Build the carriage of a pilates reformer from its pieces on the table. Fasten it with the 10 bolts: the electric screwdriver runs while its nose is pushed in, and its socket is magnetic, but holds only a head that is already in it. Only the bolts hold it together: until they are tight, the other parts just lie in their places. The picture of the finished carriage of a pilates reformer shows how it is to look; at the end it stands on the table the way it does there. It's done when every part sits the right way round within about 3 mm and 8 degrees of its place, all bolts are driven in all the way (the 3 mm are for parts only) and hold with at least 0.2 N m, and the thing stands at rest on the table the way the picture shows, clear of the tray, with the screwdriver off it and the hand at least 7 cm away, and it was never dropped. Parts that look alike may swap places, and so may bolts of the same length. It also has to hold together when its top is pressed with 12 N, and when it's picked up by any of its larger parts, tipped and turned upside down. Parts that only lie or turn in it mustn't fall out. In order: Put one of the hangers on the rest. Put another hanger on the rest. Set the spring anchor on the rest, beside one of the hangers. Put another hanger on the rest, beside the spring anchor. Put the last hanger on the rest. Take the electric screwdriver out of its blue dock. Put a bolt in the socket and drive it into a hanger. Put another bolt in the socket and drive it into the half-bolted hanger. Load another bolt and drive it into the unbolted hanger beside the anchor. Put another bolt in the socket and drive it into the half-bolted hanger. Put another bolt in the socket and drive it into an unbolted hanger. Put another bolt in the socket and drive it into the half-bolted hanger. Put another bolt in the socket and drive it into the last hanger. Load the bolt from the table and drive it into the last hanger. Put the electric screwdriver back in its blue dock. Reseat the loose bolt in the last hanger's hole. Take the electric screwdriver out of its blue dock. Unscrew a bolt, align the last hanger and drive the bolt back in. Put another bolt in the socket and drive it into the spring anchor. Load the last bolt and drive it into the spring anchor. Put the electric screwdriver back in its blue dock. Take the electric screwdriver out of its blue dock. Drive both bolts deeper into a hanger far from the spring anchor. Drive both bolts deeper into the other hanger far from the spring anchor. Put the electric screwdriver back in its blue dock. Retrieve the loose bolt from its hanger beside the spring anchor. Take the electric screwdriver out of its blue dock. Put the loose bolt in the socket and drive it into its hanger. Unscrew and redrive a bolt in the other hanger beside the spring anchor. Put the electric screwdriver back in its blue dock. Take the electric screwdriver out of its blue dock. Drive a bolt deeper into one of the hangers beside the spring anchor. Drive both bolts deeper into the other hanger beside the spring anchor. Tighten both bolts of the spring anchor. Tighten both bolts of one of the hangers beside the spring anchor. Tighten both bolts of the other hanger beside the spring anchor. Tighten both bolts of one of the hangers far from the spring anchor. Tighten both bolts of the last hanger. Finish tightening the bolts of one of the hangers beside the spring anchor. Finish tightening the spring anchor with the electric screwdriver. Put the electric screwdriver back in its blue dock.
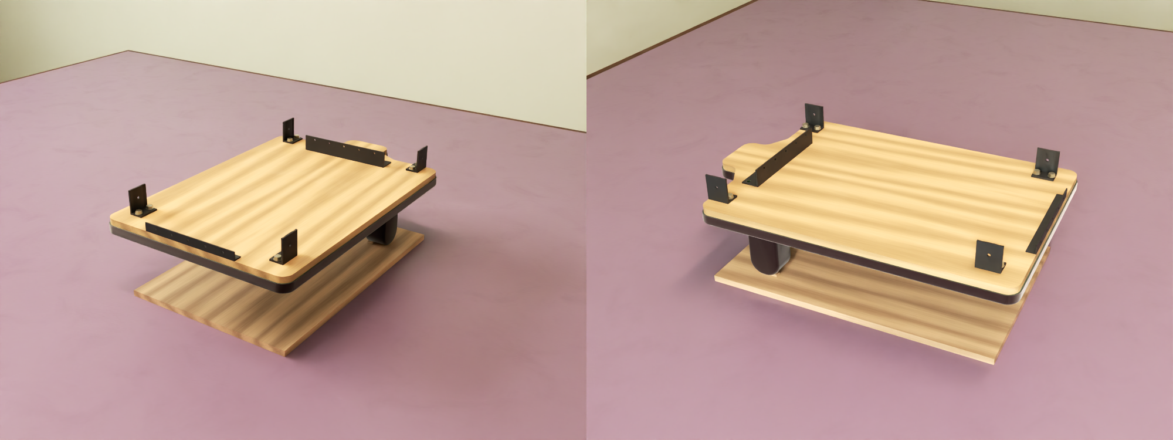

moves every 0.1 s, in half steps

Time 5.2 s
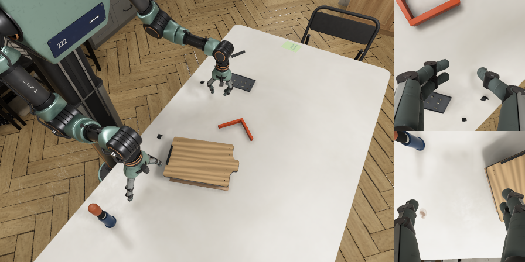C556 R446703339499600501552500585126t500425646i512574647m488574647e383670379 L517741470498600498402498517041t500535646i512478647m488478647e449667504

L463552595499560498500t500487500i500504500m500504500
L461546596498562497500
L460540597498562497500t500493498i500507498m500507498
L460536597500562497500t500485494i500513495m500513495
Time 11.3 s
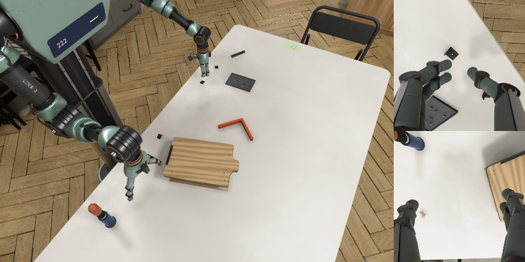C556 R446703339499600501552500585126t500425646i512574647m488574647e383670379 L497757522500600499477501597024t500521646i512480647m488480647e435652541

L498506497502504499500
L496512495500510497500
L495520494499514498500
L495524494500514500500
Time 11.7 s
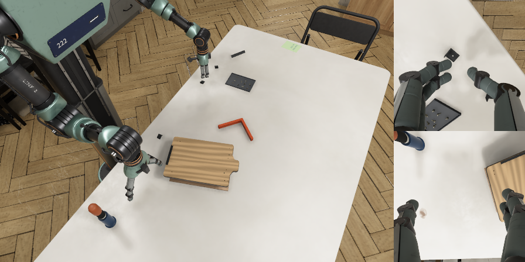C556 R446703339499600501552500585126t500425646i512574647m488574647e383670379 L497760521501600499482501598024t500521646i512480647m488480647e435654539

L496522495502510499500
L498516497
L497512500
L497510500
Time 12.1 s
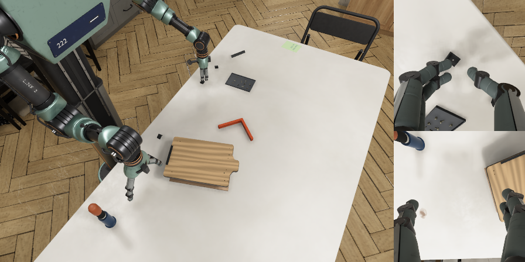C556 R446703339499600501552500585126t500425646i512574647m488574647e383670379 L496764521501600500487500599024t500521646i512480647m488480647e435657535

L497508500
L497506500
L496504495
L495500494
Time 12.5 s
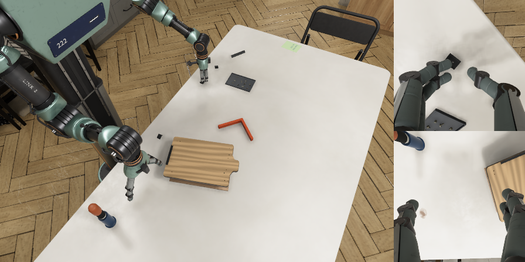C556 R446703339499600501552500585126t500425646i512574647m488574647e383670379 L496766520501600500487500599024t500521646i512480647m488480647e435658533

L494500492
L493500490
L493502490
L493504490
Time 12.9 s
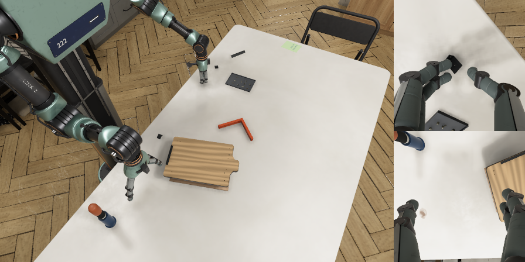C556 R446703339499600501552500585126t500425646i512574647m488574647e383670379 L495766519501600500487500599024t500521646i512480647m488480647e434659533

L494506492
L497504492498498501500
L498500494497494502500
L498498494495488504500
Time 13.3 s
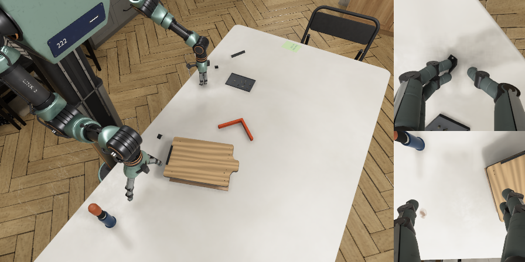C556 R446703339499600501552500585126t500425646i512574647m488574647e383670379 L495768517500600499485501599024t500521646i512480647m488480647e434660531

L498496494494480505500
L498494491489474506500t500499500i500501500m500501500
L497494492491476504500t500494498i500504499m500504499
L496496495494482505500t500489496i500508497m500508497
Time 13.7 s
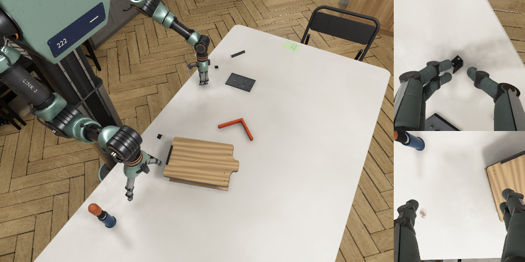C556 R446703339499600501552500585126t500425646i512574647m488574647e383670379 L495767516498600493470506595022t500520645i512481646m488481646e436659532

Lt500484494i500512496m500512496
L499496498t500489496i500509497m500509497
Lt500507503i500495502m500495502
Lt500512505
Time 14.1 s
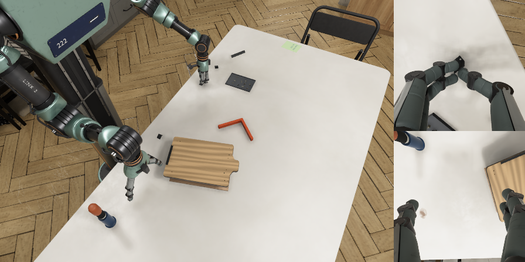C556 R446703339499600501552500585126t500425646i512574647m488574647e383670379 L495767515496600491466507594001t500508641i512490644m488490644e436659532

hold
hold
hold
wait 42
L497500500
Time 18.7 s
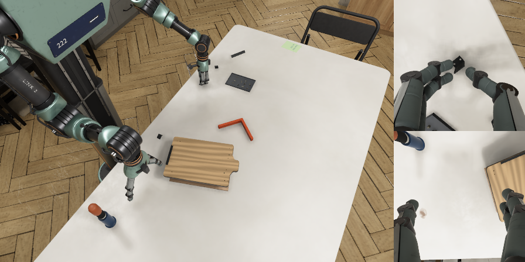C556 R446703339499600501552500585126t500425646i512574647m488574647e383670379 L495767515496600491466507594019t500519646i512483646m488483646e436659532

L496500501499500498500t500495500i500504501m500504501
hold
L498498501t500495500i500505500m500505500
Lt500495500i500506500m500506500
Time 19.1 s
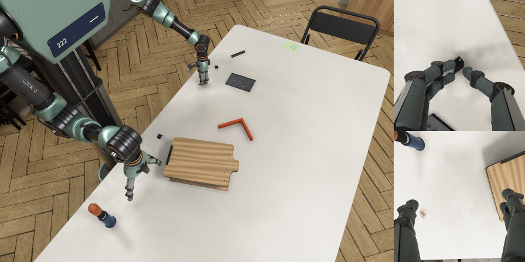C556 R446703339499600501552500585126t500425646i512574647m488574647e383670379 L495767515497600491466507594010t500514646i512487647m488487647e436659532

Lt500495500i500506500m500506500
Lt500495500i500505500m500505500
Lt500495500i500506500m500506500
Lt500498499i500502499m500502499
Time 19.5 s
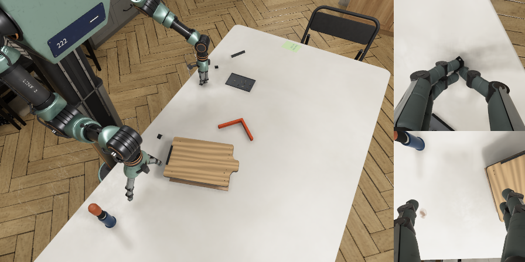C556 R446703339499600501552500585126t500425646i512574647m488574647e383670379 L495767515497600491466507594000t500508646i512493647m488493647e436659532

Lt500497499i500503499m500503499
Lt500497499i500503499m500503499
hold
hold
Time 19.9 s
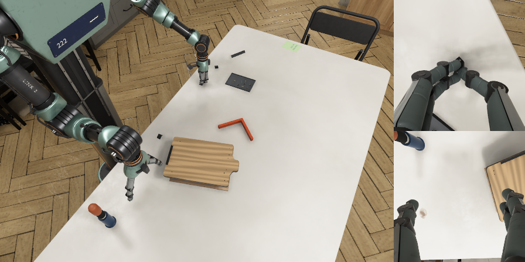C556 R446703339499600501552500585126t500425646i512574647m488574647e383670379 L495767515497600491466508594000t500506645i512494647m488495646e436659532

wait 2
L497496500
L497494500
L497488500
L499482498
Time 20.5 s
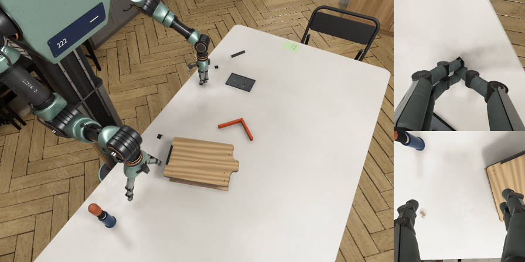C556 R446703339499600501552500585126t500425646i512574647m488574647e383670379 L495766515497600491466507594000t500506645i512494647m488495646e436659533

L499476498
L497466500
L497460500
L497460500498500501500
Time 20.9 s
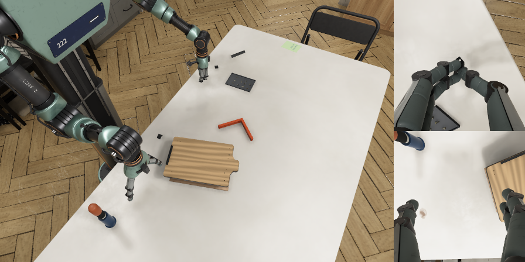C556 R446703339499600501552500585126t500425646i512574647m488574647e383670379 L495761515497600491466507594000t500506645i512494647m488495646e435655537

L499468498
L499482498
hold
hold
hold
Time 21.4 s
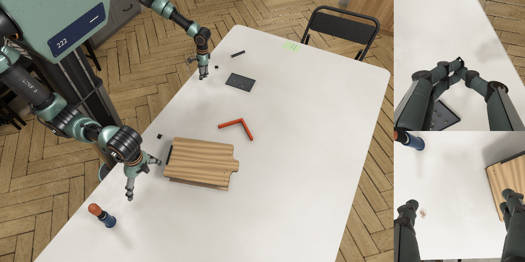C556 R446703339499600501552500585126t500425646i512574647m488574647e383670379 L495757515496599490466508594000t500506645i512494647m488495646e435653540

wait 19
L499498496
L504498485500498500500
L512498466500496500500
L520498440500492500500
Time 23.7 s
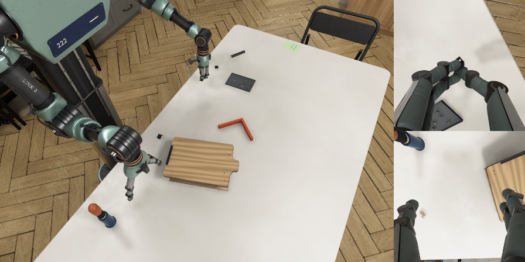C556 R446703339499600501552500585126t500425646i512574647m488574647e383670379 L496757512496599490465508593000t500506645i512494647m488495646e436655538

L529498419498490501500
L535498407497488502500
L540494399497488502500
L539486394500488503500
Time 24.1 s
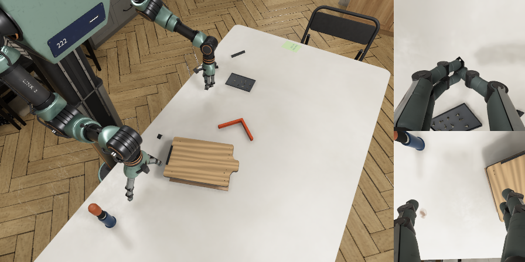C556 R446703339499600501552500585126t500425646i512574647m488574647e383670379 L503757494496599488458509590000t500506645i512494647m488495646e440662525

L534480395500490503500
L533476393498490501500
L532474395498492501500
L530470396500494503500
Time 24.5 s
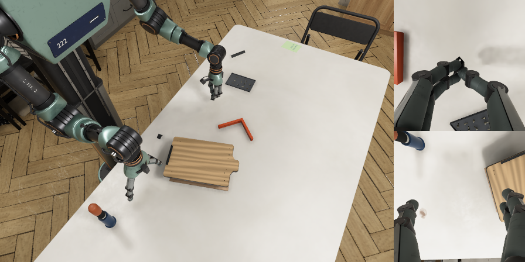C556 R446703339499600501552500585126t500425646i512574647m488574647e383670379 L511753472495599487451509587000t500506645i512494647m488495646e445667509

L532462392500494503500
L530458399498494501500
L528454400498494501500
L525448402
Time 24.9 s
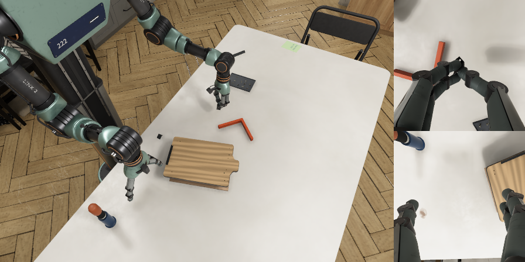C556 R446703339499600501552500585126t500425646i512574647m488574647e383670379 L517745451494599486448509585000t500506645i512494647m488495646e451668492

L523442403500496500500
L523438406502496499500
L521434405502496499500
L519432409502496499500
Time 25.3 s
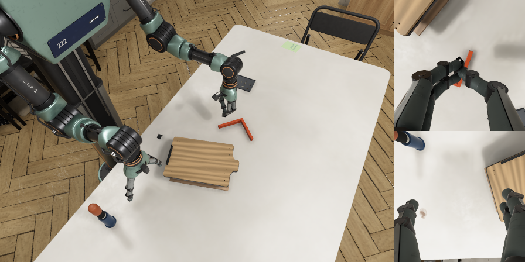C556 R446703339499600501552500585126t500425646i512574647m488574647e383670379 L522733431495599487445508583000t500506645i512494647m488495646e456665477

L517428413
L514424418502498499500
L512420419503498498500
L508418420503498498500
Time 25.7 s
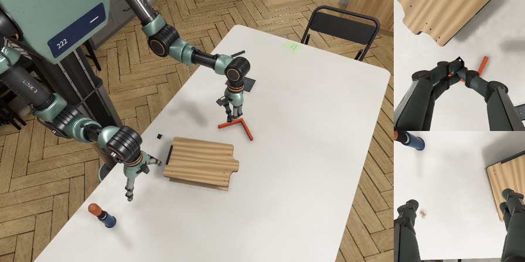C556 R446703339499600501552500585126t500425646i512574647m488574647e383670379 L526718414496599488444507582000t500506645i512494647m488495646e461659463

L504420425503498498500
L500428436503498498500
L500440450502498496500
L498458467
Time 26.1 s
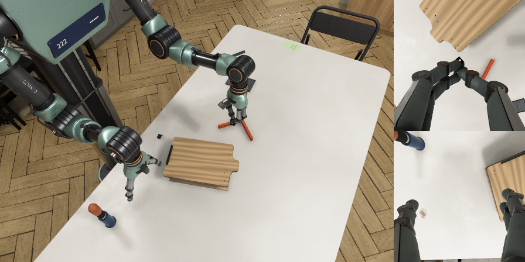C556 R446703339499600501552500585126t500425646i512574647m488574647e383670379 L527704400498599490443507582000t500506645i512494647m488495646e463652451

L497474482
hold
L500496500
hold
